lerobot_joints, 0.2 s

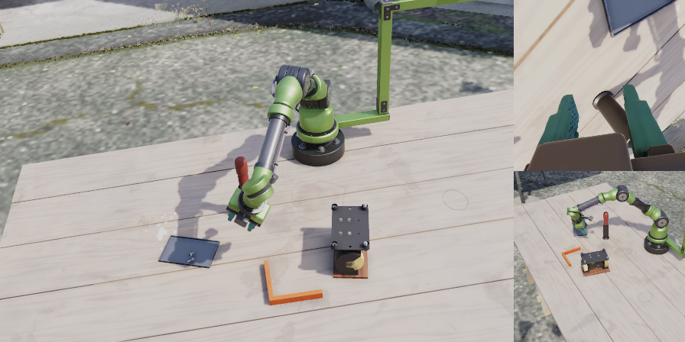R joints 21 46 -6 70 -52 102 -21, 385 -272 116, -46 -23 -86, -41 -80 44, 46. Camera 1516 -245 1210, -77 2 -64, 11 99 -11
{"j1.pos": 20.8, "j2.pos": 46.1, "j3.pos": -6.3, "j4.pos": 69.6, "j5.pos": -51.6, "j6.pos": 101.9, "j7.pos": -21.0, "grip.pos": 49}

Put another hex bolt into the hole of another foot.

{"j1.pos": 28.0, "j2.pos": 48.7, "j3.pos": -5.7, "j4.pos": 64.4, "j5.pos": -43.3, "j6.pos": 99.2, "j7.pos": -15.4, "grip.pos": 49}
